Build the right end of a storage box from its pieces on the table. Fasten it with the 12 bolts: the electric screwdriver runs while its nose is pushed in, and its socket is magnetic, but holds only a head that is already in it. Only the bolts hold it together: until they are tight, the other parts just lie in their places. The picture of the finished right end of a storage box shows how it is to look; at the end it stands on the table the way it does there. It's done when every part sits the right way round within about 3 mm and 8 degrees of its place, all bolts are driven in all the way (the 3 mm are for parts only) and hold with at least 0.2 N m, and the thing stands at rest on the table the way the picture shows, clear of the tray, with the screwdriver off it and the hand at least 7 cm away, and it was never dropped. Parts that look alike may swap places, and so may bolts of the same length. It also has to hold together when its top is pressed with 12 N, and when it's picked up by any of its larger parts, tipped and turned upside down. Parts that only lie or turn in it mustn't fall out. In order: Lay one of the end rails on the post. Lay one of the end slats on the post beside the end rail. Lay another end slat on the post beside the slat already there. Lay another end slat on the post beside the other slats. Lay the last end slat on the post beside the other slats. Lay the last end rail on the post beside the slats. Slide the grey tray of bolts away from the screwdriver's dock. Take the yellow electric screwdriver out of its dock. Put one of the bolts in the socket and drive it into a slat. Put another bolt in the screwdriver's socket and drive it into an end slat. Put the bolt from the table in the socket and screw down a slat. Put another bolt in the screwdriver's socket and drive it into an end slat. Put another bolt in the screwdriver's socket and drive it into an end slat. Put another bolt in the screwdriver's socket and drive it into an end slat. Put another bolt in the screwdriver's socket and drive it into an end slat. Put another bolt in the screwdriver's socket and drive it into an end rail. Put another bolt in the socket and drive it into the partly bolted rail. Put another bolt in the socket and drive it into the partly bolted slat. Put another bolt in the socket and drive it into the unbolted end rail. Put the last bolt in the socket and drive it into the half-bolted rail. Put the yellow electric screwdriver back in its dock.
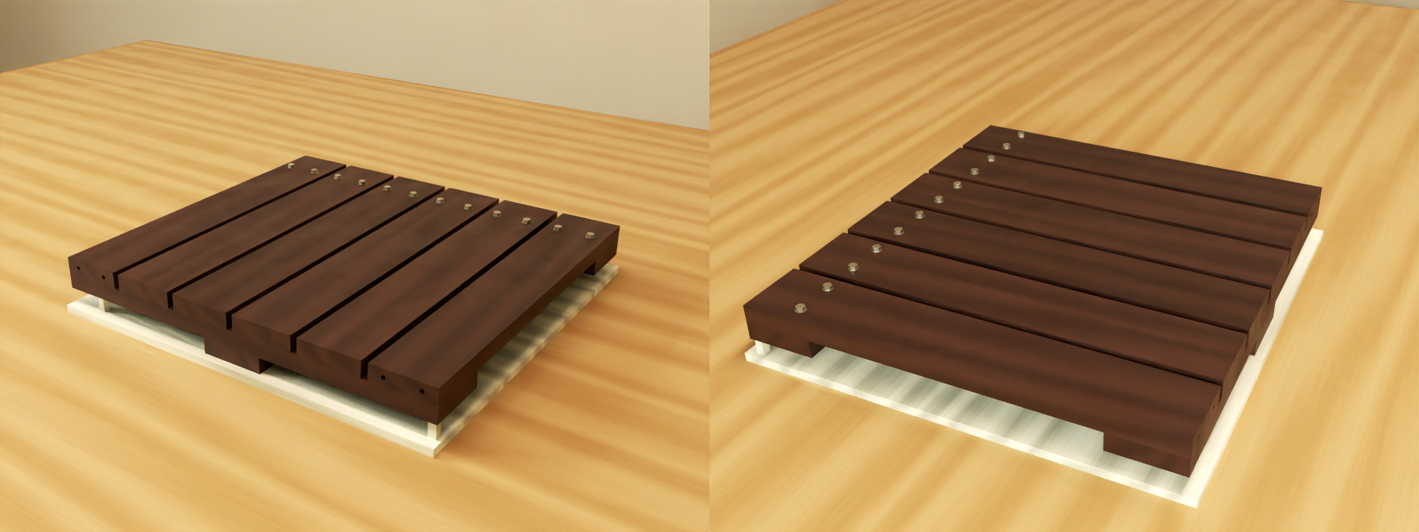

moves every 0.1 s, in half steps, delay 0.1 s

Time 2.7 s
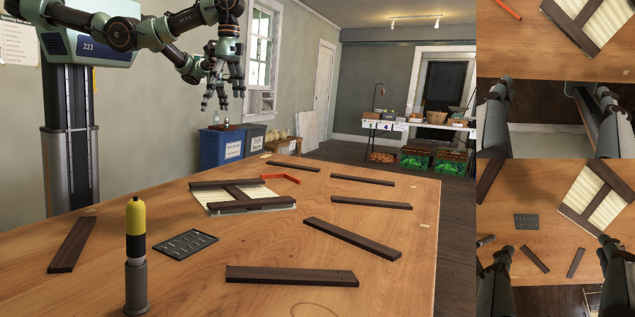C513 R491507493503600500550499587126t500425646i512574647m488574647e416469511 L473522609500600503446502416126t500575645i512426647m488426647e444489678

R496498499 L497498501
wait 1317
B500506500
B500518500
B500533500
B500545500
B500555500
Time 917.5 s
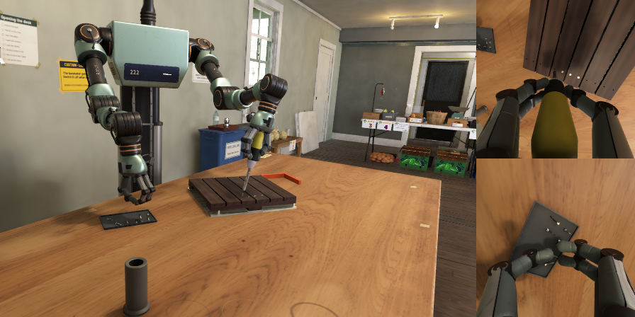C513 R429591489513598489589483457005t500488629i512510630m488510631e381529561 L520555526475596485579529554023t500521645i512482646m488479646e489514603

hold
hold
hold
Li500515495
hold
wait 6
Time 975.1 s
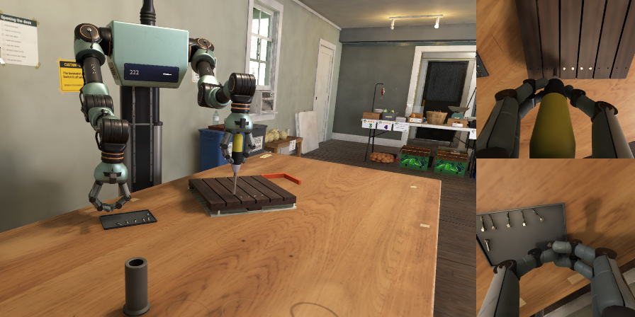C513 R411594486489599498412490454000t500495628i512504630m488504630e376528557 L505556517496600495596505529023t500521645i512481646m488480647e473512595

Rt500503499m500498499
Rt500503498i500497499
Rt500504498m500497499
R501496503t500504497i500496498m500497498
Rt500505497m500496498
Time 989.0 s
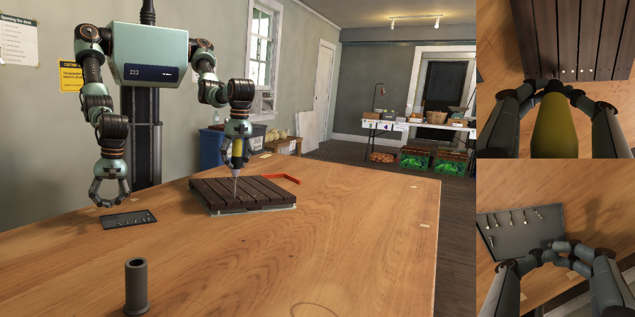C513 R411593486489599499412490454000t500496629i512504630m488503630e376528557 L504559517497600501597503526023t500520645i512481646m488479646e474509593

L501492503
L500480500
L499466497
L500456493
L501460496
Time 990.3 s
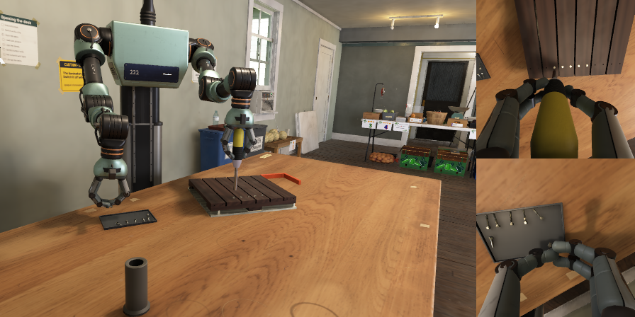C513 R411593486489599499412489454000t500496629i512504630m488503630e376528557 L505552515497600501597503525023t500520645i512481647m488479646e474506591

hold
hold
hold
hold
hold
hold
hold
hold
hold
hold
hold
hold
hold
hold
hold
hold
hold
hold
Lt500478491
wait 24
Li500518493
hold
hold
L494492501498500503500
R501496503 L482486498494498513500
R505494503499498494500 L466482494488494526500
R513488506499492483500 L441478487477488545500
R519480508500486471500 L423476482471484562500
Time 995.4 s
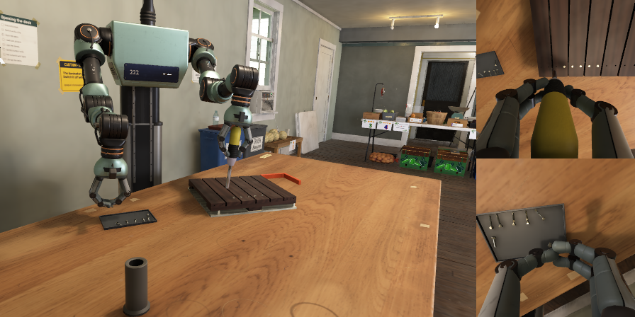C513 R412592486492600498412492453000t500496629i512504630m488503630e376528558 L500550514484598494595517527023t500521645i512481647m488479646e475507591

R528472512502478458500 L413482478470484571500
R538466515499474447500 L408494475472484575500
R541466515497472443500 L408508475473486573500i500517493
R541466515496472442500 L415516480477488567500
R542466513493474442500 L438516485483492551500
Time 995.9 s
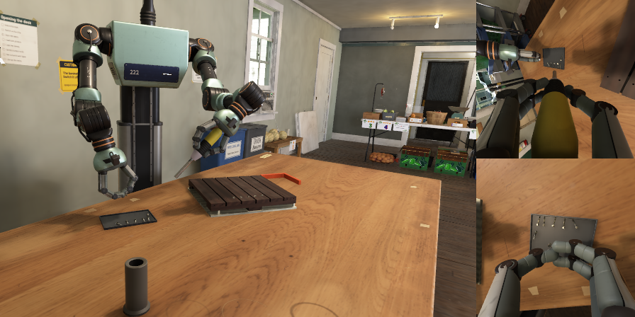C513 R422584489534594500428526435000t500496629i512504630m488503630e365534561 L477551507432566467560575527023t500521646i512482647m488479646e478516599

R543466514489476440500 L461510491487494534500
R545468515487478443500t500505496 L482502498493496517500
R542470516489482452500 L493500503
R538472515492488466500
R529478514494494479500
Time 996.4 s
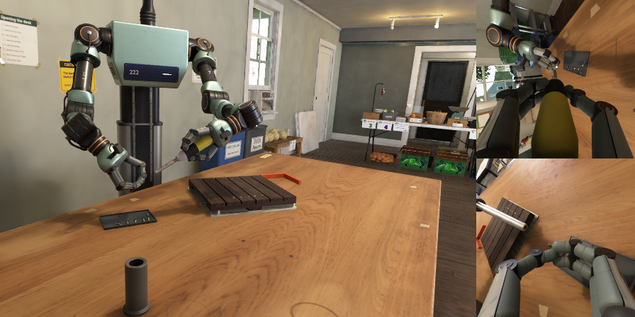C513 R434575493574567503462546420000t500496629i512504630m488503630e356536563 L470553505422547460541588523023t500521646i512482646m488479646e477519601

R521484512
R513490509
hold
hold
R499498502
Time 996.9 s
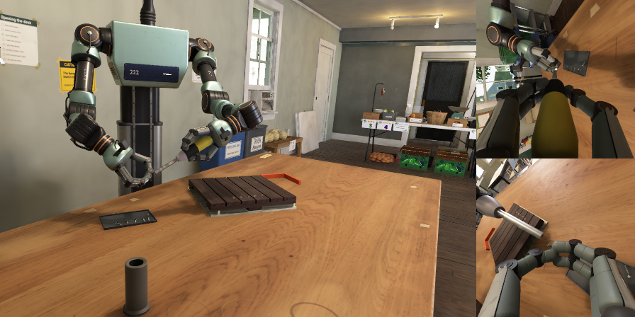C513 R438573494577564503464546419000t500496629i512504630m488503630e357537564 L470553505422547460542588523023t500521646i512482646m488479646e477519601

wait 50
R501496503
R502492501501500503500
R504488501502500508500
R507486500502500511500
R507486500501500510500
R504488501499502509500
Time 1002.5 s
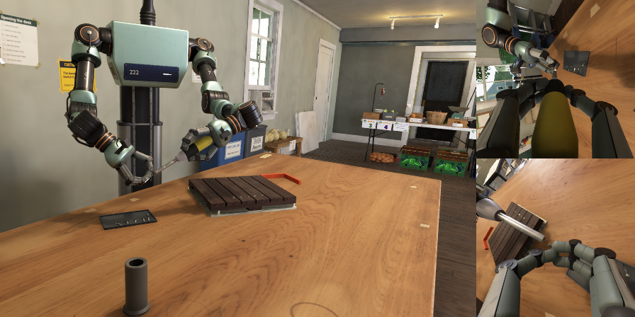C513 R439572494573568504462546419000t500496629i512504630m488503630e360536563 L470553505422547460542588523023t500521646i512482646m488479646e477519601

R503492502
R504492505
R502494504
hold
R501496503
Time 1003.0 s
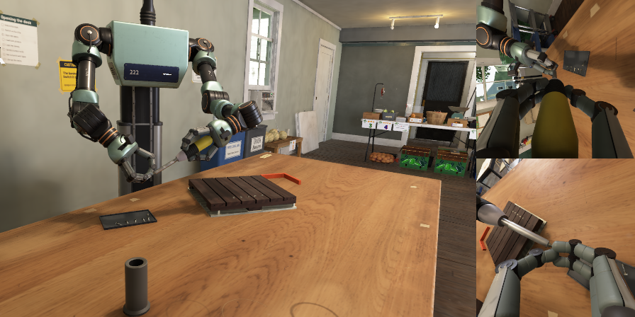C513 R440570494571571503460544420000t500496629i512504630m488503630e362536563 L470553505422547460542588523023t500521646i512482646m488479646e477519601

hold
R501498503
R502500504
hold
R499498504
R499498504501496503500
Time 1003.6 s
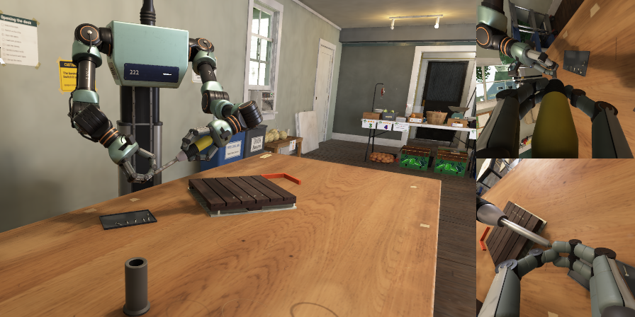C513 R440570494571571503460544420000t500496629i512504630m488503630e362536564 L470553505422547460542588523023t500521646i512482646m488479646e477519601

R498498503503494507500
R499498502493500510500
R501498503482506509500
R501494503486500514500
R499492502497490522500
